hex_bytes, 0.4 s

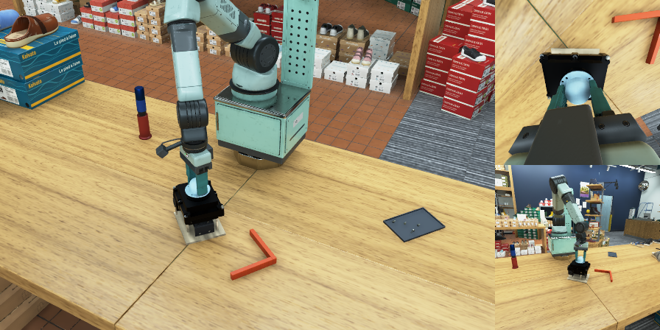R -140 826 1104, 0 100 0, 53 0 -85, 45. Camera 973, 0 57 82, 100 0 0

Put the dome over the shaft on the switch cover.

7FE7FE835800800800A05
